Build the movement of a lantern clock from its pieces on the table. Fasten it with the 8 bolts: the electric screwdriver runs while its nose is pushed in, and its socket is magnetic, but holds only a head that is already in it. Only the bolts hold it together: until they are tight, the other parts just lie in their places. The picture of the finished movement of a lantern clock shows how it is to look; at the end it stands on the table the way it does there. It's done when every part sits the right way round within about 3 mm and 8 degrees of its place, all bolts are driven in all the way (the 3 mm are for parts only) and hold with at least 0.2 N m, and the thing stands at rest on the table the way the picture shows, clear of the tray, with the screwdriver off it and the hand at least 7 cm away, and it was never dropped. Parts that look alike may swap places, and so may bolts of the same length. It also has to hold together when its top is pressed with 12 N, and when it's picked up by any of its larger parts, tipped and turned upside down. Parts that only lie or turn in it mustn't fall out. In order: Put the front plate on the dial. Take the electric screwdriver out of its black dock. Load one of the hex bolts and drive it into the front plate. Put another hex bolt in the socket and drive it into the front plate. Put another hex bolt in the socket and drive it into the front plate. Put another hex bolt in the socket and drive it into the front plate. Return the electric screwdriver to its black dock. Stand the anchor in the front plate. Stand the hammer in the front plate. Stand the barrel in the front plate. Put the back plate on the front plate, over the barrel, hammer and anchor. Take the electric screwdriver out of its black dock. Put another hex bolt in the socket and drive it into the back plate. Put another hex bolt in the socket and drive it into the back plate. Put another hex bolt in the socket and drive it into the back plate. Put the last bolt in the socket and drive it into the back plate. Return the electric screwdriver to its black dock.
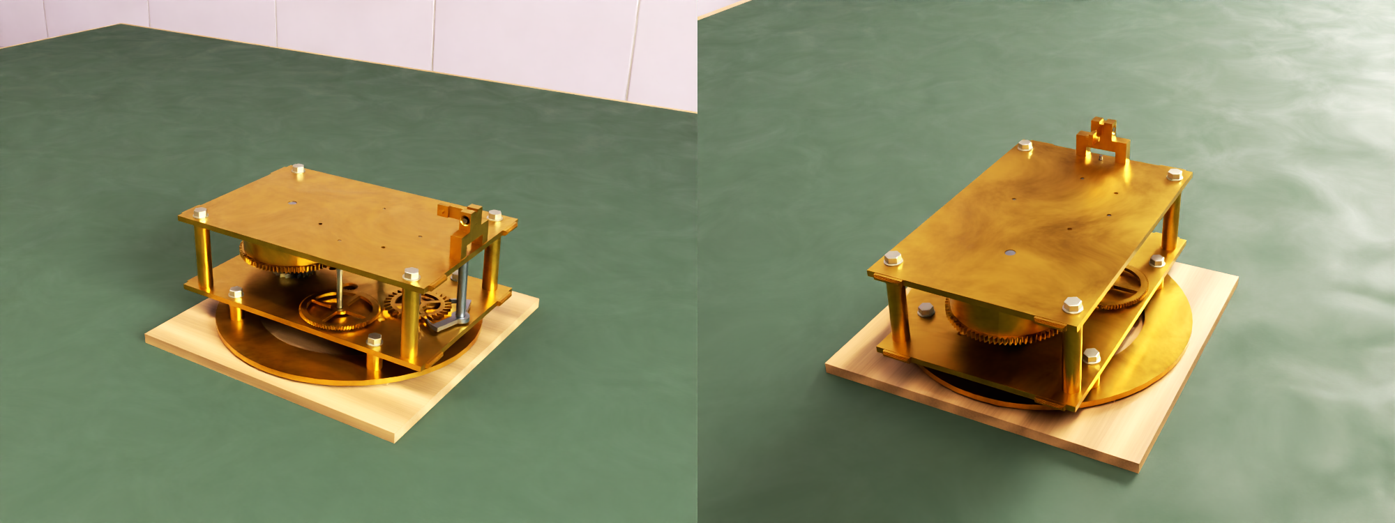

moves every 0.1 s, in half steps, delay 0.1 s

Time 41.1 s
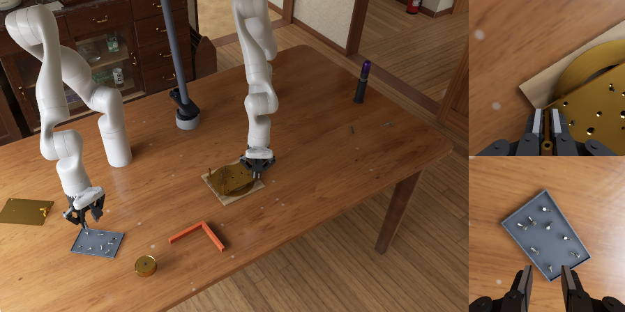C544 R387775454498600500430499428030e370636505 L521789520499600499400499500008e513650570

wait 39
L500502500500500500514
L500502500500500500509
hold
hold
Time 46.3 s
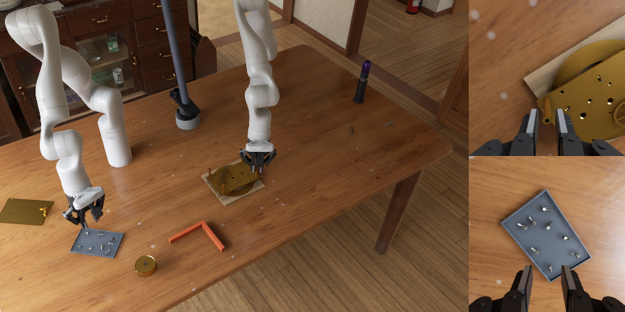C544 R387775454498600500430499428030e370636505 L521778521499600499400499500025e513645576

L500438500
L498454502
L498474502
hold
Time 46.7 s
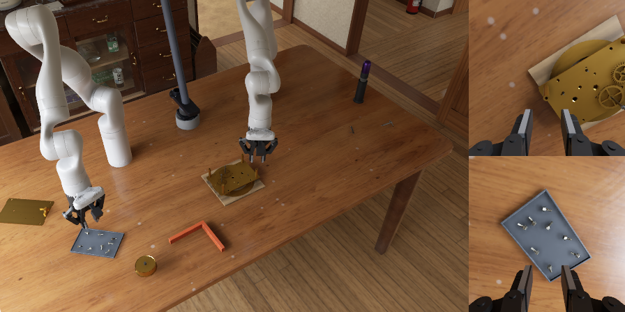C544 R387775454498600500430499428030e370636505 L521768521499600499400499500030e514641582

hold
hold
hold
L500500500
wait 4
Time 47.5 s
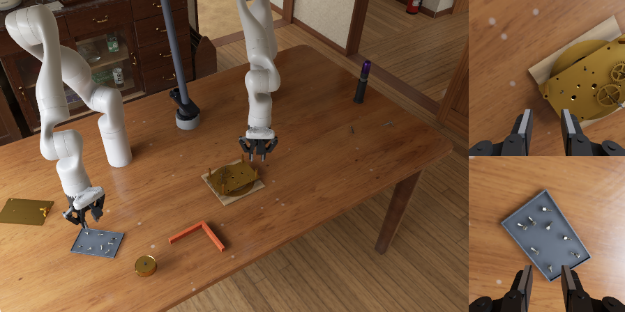C544 R387775454498600500430499428030e370636505 L521768521499600499400499500030e514641582

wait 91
R500500500500504500496 L500496500
R498502498500514498500 L500480498
R493504497502530498487 L507464503500502500504
R488506498504548497500 L530458522500504498500
R487506496503560495495 L555464542500504498509
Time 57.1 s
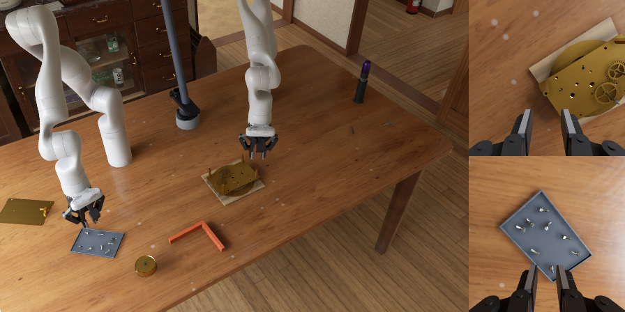C544 R386776454500600501420500440017e371636504 L522763521500600499400500501030e516638586

R487508494503568495500e497504492 L574474555500506500500
R487508494505570495500 L581484562500508502505
R483508495508572497500 L583488566500508500500e534476545
R483508495508572497500 L581486566500510500505
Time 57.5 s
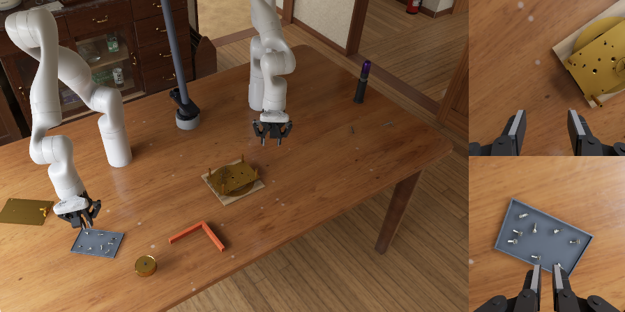C544 R384777453504600504401505486011e371637502 L538758533500600499400500506044e524632596

R485510494508570497500 L579486564500510500500
R485508494508570497503 L581486564500508500503
R485508494510570498500 L577486567502508500500
R487508494510570498497 L580486568502508498503
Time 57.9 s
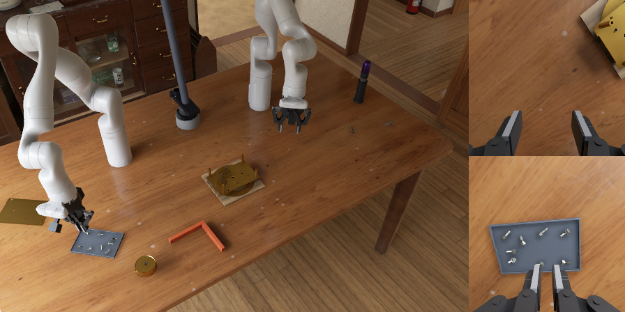C544 R382779452509599506408506538015e372639499 L554755547499600498401500513051e530628605

R487508494510570498500 L578488569500508498500
R485510494512570498500 L578488569500506500500
R487516496512566498500 L578490569502506500500
R489522496510556500500 L575488567502508500500
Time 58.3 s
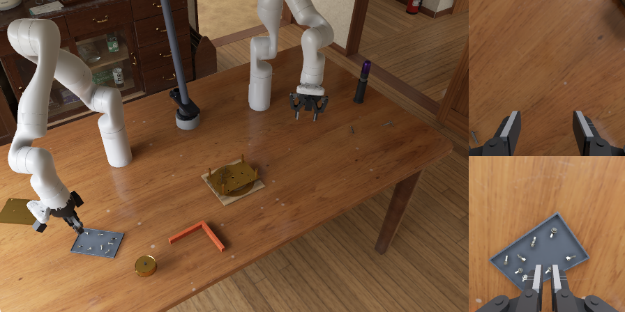C544 R380781451514599509439502579008e374641495 L571752562500600498402500518054e535626614

R493532497506532501500 L574488571500508500500
R498534500502510500500 L576486573500508500504
R500522502 L576488571500506500500
L576488569500506498500
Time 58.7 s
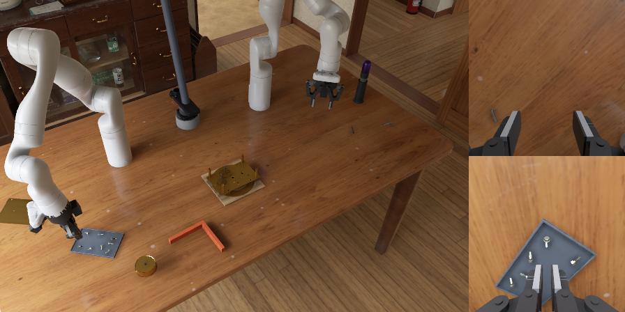C544 R379787450516598509456499590008e373644490 L587750577499600498403500525054e539625619

L576488571502506498500e514502502
L572488574502508500500
L573490576500508500500
L571490576500508500500
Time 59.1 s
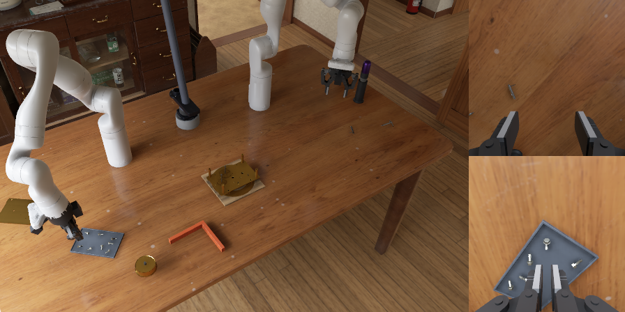C544 R379787450516598509456499590008e373644490 L603747592500600498404500530058e543626620

L569490578502508500500
L567488580502508500503
L565486581500506498500
L563486581500506500495
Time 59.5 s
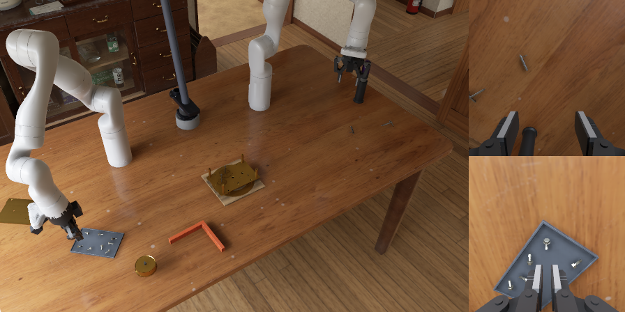C544 R379787450516598509456499590008e373644490 L617745609500600498406501535061e550627619

L562486581500508500500e544510495
L560488584500508500500
L560488586500508498500
L558486584500508500500
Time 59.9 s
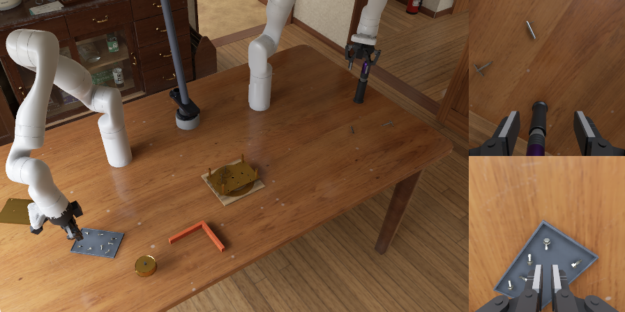C544 R379787450516598509456499590008e373644490 L630742627500600498409501541056e560629620

L558486582500508500500
L550488575500508500500
L538492561
L524496539502504498500
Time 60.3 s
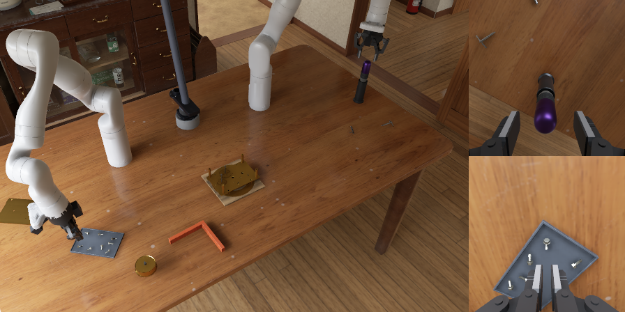C544 R379787450516598509456499590008e373644490 L641739643500600498411501546056e570633623

L513500516
L505500505
L500500500
hold
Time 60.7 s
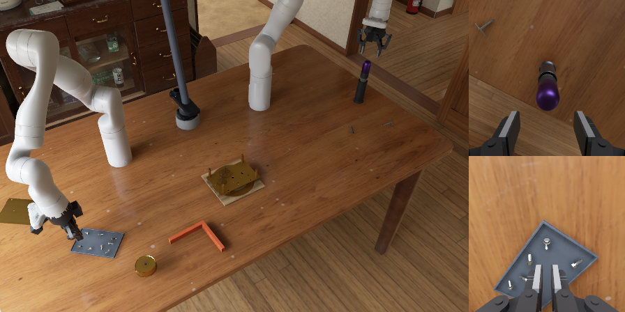C544 R379787450516598509456499590008e373644490 L643739647500600498412501547056e572633624

hold
hold
hold
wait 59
R500506500 L500508500
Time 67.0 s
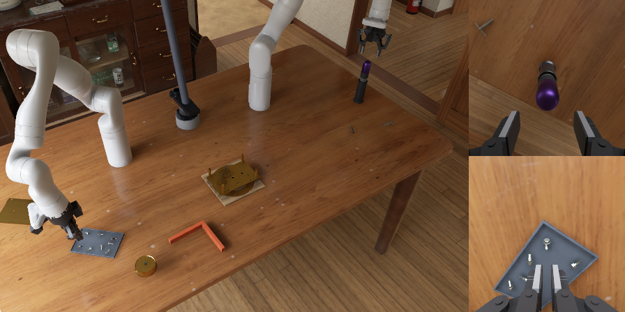C544 R379787450516598509456499590008e373644490 L643739647501600499412501547056e571633624

R500518500 L500522500500500500496
R500532502 L500540498e519510491
R499542504 L500552498500500500495
R499540504 L498556500
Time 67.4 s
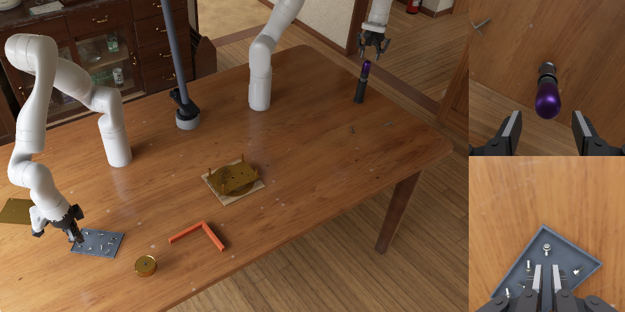C544 R379793450516598509456499590008e372647487 L643746646500600499412501547049e574635622

R500532502 L498554500500500500497
R499518496 L498548500
R500510498e491506495 L498538500
L498526500
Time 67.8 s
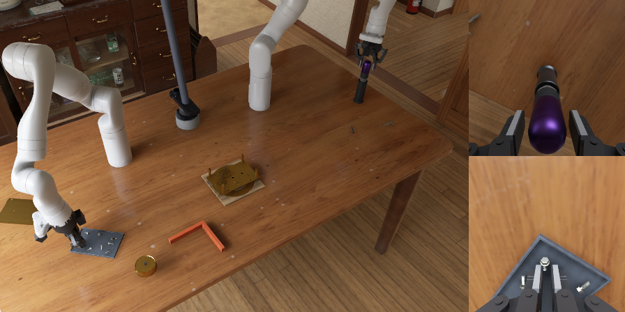C544 R379798451516598509456499590008e371650484 L643757647500600499412500547046e579637622

hold
hold
L500498500500500500492
hold
hold
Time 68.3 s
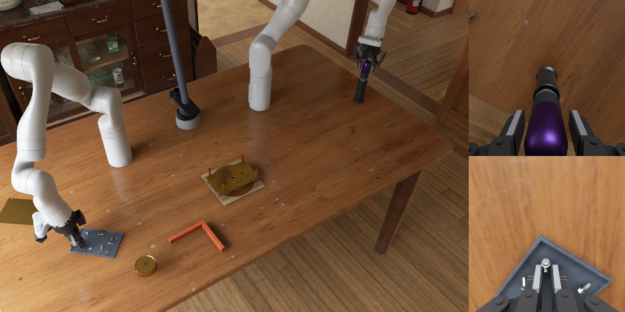C544 R379798450516598509456499590008e370650484 L643758647500600499412501547046e579637622

hold
L500500500500500500461
hold
R500502500500500500491
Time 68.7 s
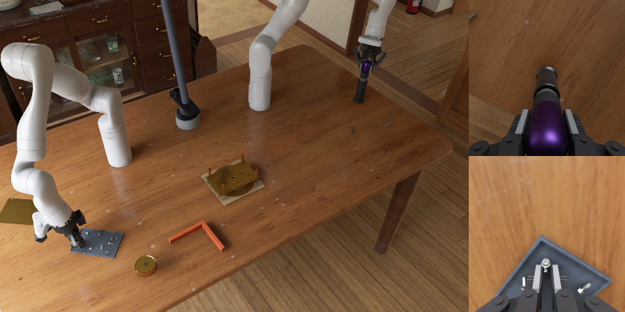C544 R379798450516598509456499590008e370650484 L643758647500600499412501547033e579637622

hold
hold
hold
hold
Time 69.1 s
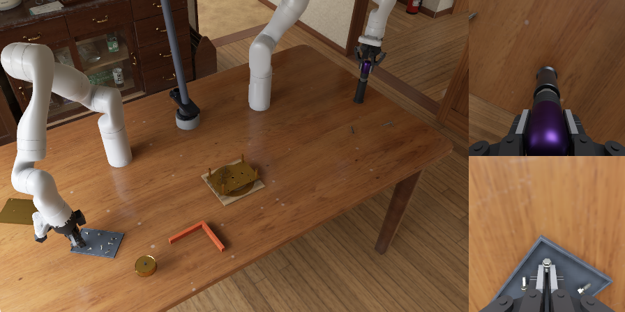C544 R379798450516598509456499590003e371649484 L643758647500600499412501547033e579637622

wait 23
R500500500
R500484500 L500486498
R500466500500498500500 L500470498
R506444501498486498500 L500452500
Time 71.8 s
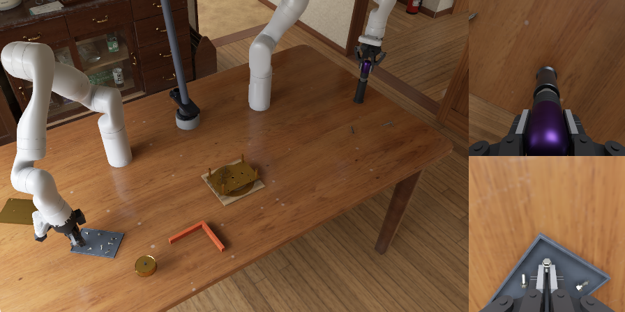C544 R379794450516598509455499590002e371647486 L643755646500600499412501547033e578636622

R520438511497468496500 L502444500
R531454515493448495500 L502438500e476488500
R540482520491434495500 L504428499
R544500521491426493500 L504414501
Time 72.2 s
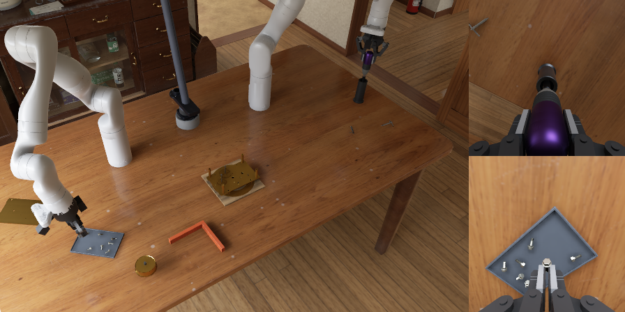C544 R384785454516598510428505569002e372642493 L643742646500600499412501547033e573634622

R548500519489426492500 L502402498
R548500521489426492500 L489406482500498500500
R548498519489426492500 L474418462
R546498519489426492500 L458452438500496500500
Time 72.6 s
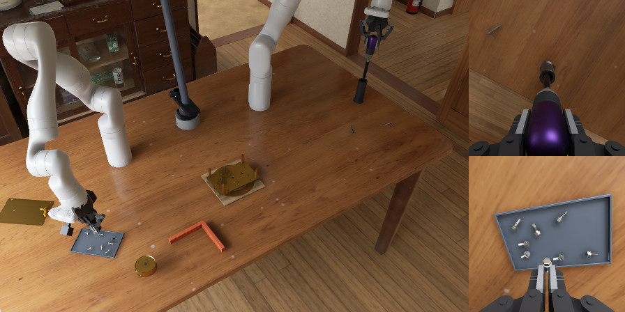C544 R393785458515598510403513520002e370641495 L641723642500600498411501546033e564630624

R546500519491428491500e482504501 L447484423500494500500
R546500521490428489500 L441504410
R548500523490426487500 L441500410500496500500
R552498524492426485500 L441498410498494500500
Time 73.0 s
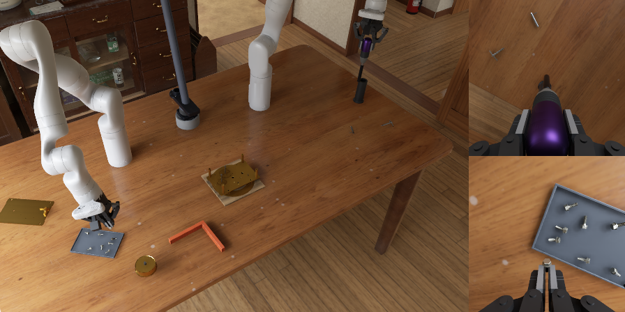C544 R402785462517598511408520466002e367642495 L629722625501600499410501543033e551626624

R554498524494428485500 L441500412498494500500
R556498523495428483500 L440502412500496502500
R559498527497428480500 L438502413500494502500
R563498528499430478500 L436504417
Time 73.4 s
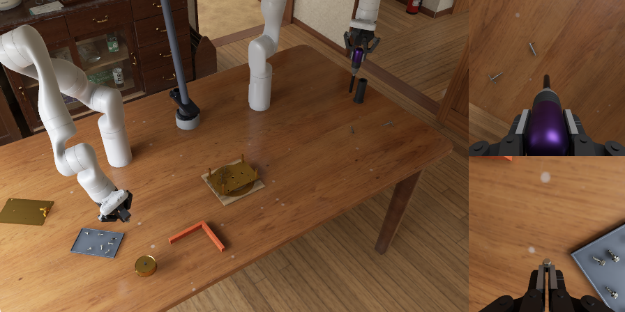C544 R414785467521596517442527423002e363646491 L616722606500600499408501539033e542625626

R565498528498432474500 L433504422498496500500
R567500528497432470500 L428502426498494500500
R565498526497434468500e460562450 L424498427500494500500
R569498529500436464500 L420500428500494500500
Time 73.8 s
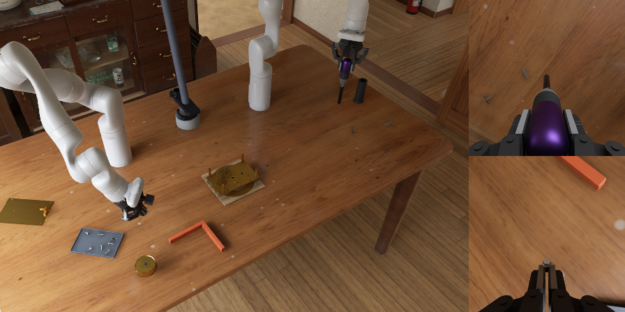C544 R428785472529592528492531405002e356656482 L601723590501600498406501535033e536624630

R572498533502438459500 L418502428
R577498538505442455500 L418500432498496500500
R579496540508448450500 L419498434498494500500
R582496542511452444500 L417500438498494500500
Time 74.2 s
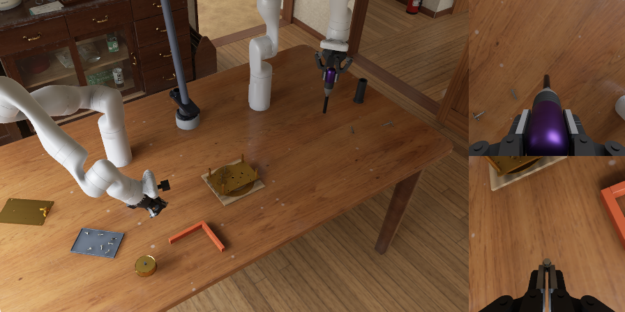C544 R445784480541579545542527413002e349677468 L584724576501600498405501531033e533624632

R582496544515458441500 L414502443500496502500
R582496544517464439500 L411502449500496502500
R580494542515468439500 L411504451498494500500
R566494534512478449500 L410504454498494500500
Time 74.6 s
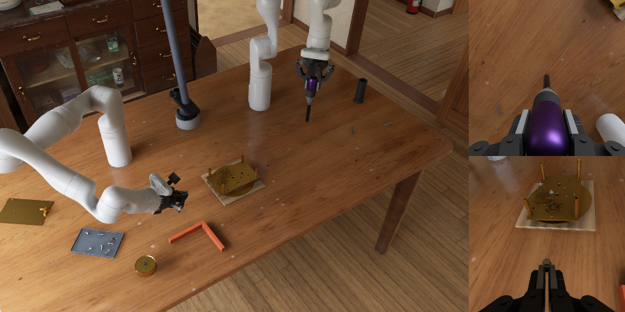C544 R463782489555553565573509432002e347712456 L566725564501600498404501527033e533623632

R548496525508486464500 L407502452
R524500512505494479500 L407502450500496502500
R509502505 L406502446500494500500
L408502446500494500500e489504457
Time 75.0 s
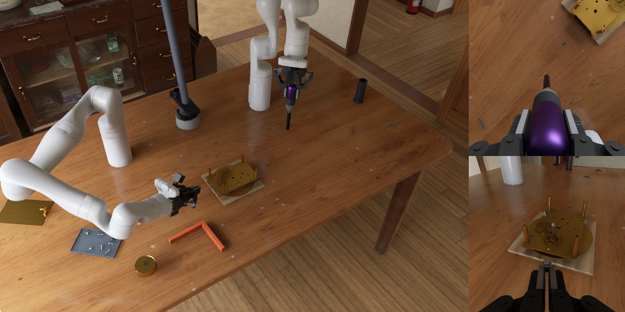C544 R470782493558539571578498437002e349727454 L546726554501600499403501524033e532624627

L410500443498496500500
R500500500 L414502443498496502500
L411504439500496502500
R500500500500498500500 L411504439500494500500
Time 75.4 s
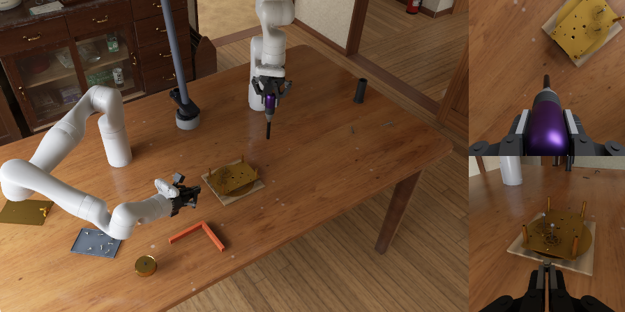C544 R470782493558540571578498437002e349726454 L527726541500600499402500520033e529626616

L412502441498494500500
L414502441498496500500
L416504440500496500500
L417502436500494500500
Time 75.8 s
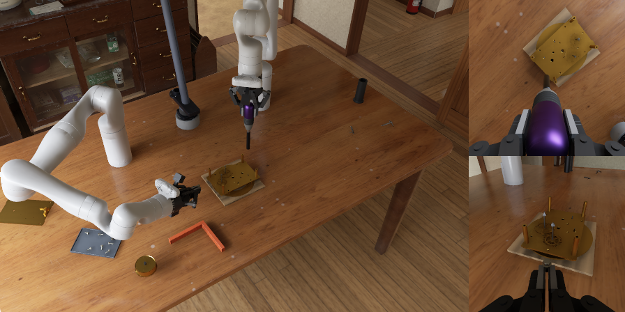C544 R470782493558540571578498438002e350726453 L509727529501600499401501516033e524630602

L421500434498494502500
L424500429498494502500
L426502429500494500500
L424502429500496500500
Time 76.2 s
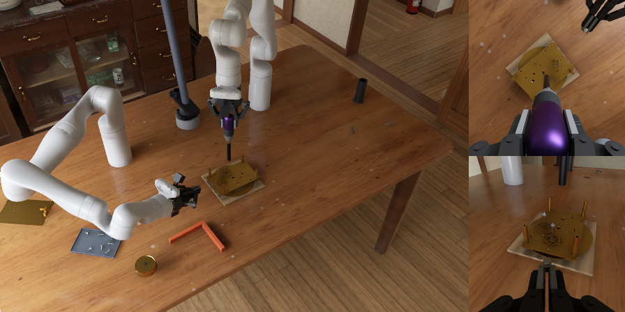C544 R470782493558540571578498438002e350726453 L492727514500600499401500512033e515637587

L422504429498496500500
L424506431498494500500
L427506437500494500500
L443504448
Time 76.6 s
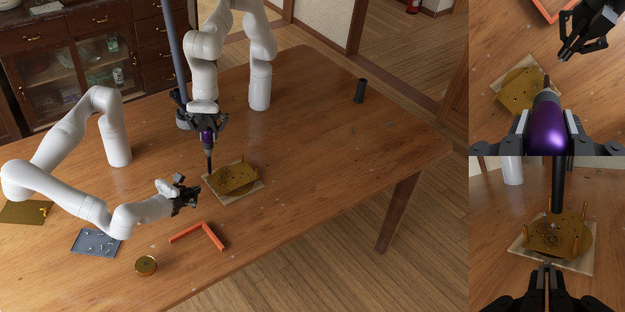C544 R470782493558540571578498438002e350726453 L476728500501600499400501508033e505651571

L458502464498498502500
L476500479
hold
hold
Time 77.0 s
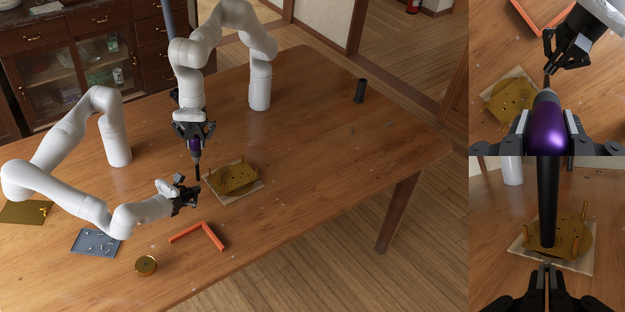C544 R470782493558540571578498438002e350726453 L470729495500600499400500507033e501657566

hold
hold
hold
hold
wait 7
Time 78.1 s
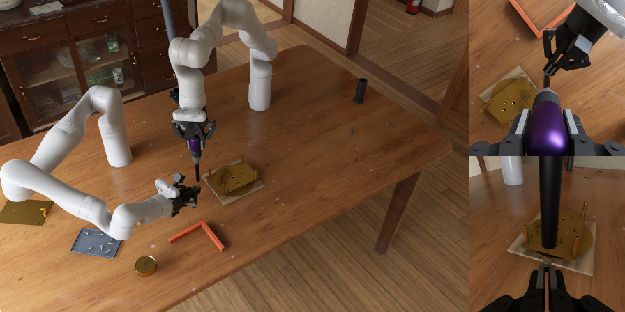C544 R470782493558540571578498438002e350726453 L471729495500600498400500507033e501657566

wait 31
L500502500
L500512502
L503522504
L501524504
L499520504
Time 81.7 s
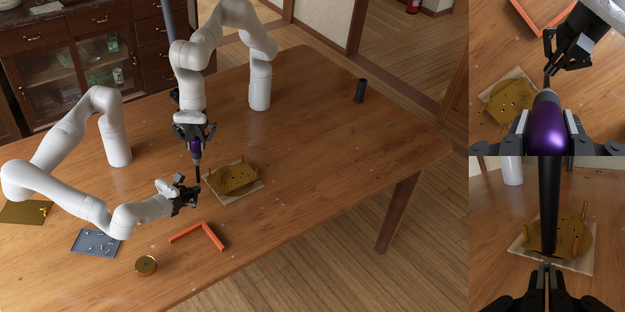C544 R470782493558540571578498438002e350726453 L471733495500600499400500507033e502656567

R500498500 L498512502
L498506500500500498500
L500502498
L500504500500496500500
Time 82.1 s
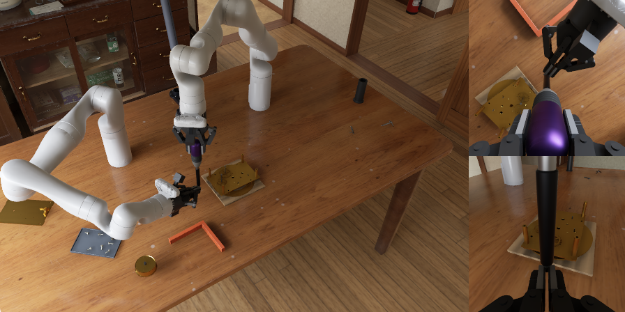C544 R470782493558540571578498438002e350726453 L471735495500600498400501507033e501656567

L500504500500486500500
L500502500500472500500e485502504
R500498500 L498504500502452500500e467504509
L498504500500438500500e458504515
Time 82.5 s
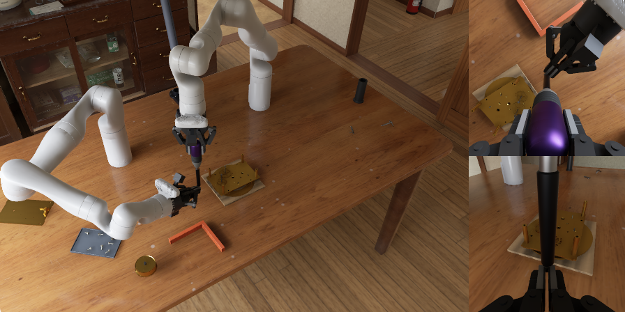C544 R470782493558540571578498438002e350726453 L471735495500600499400500492033e498656568

L498502500500432498500e452506518
L498496502500430498500e448510516
L498498500500432500500e449516512
L498498500500438500500e455518509
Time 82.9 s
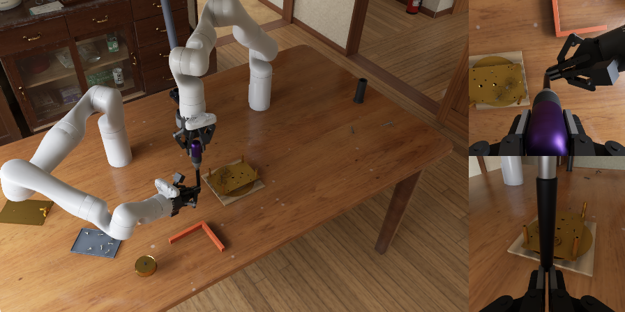C544 R470782493558540571578498438002e349726453 L470736495501600499417500445033e488658571

L498498500500444498500e462518506
L498498500500446498500
L500498500500444500500
L500498500502452500500
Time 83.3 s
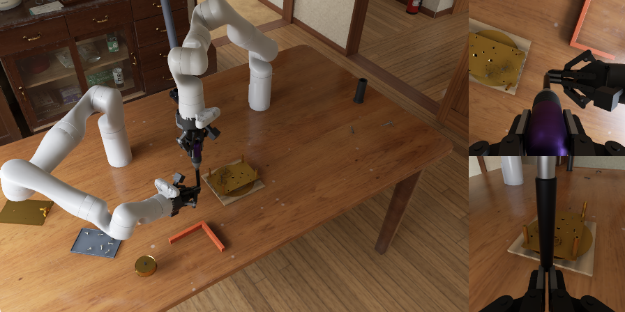C544 R470781493558540571578498438002e350726453 L469736495502600499447500415033e483661572

L500498500502472500500
hold
hold
hold
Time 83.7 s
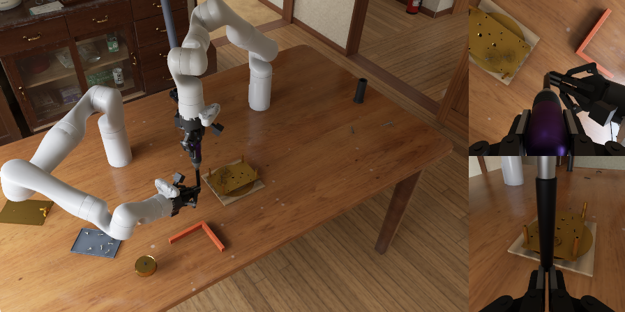C544 R470782493558540571578498438002e350726453 L469736495502600500463501407033e482661572

hold
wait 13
R500502500500500502509
hold
R500502500500500500514
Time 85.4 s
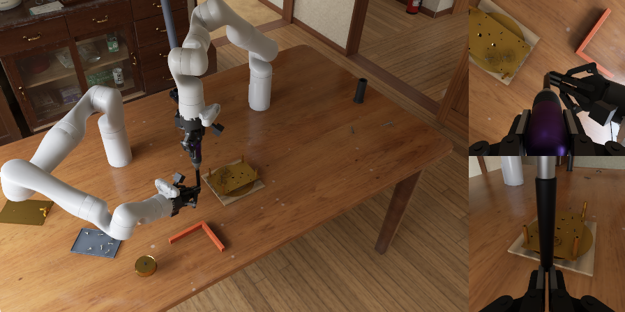C544 R470782493558540571578499438003e350726453 L469736495502600500463501407033e483661572

R500500500500500500504
L500498500
L500496500
R500500500 L498490500
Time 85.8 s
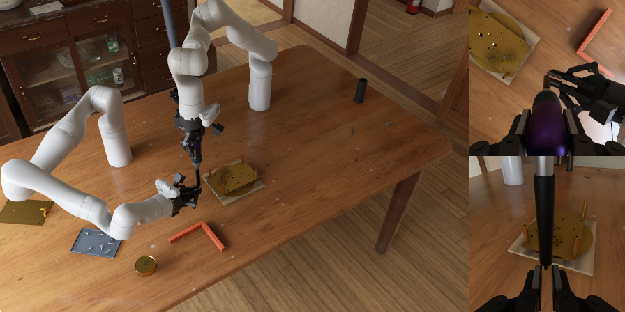C544 R470782493558540571578499438010e350726453 L469736495502600500463501407033e483662571

L500482500
L500476500
L500472500
L500474500
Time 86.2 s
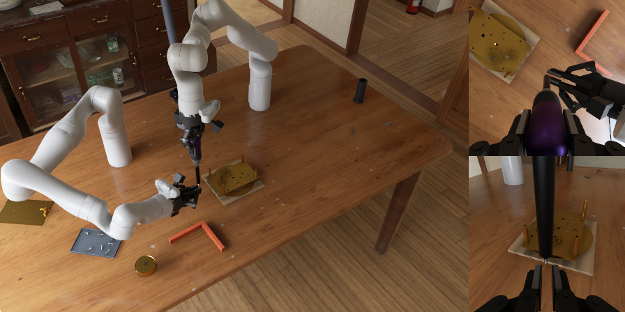C544 R470782493557540571578499438010e350726453 L469731495502600500463501407033e484661571

L500480500
L500488500
L500496500
hold
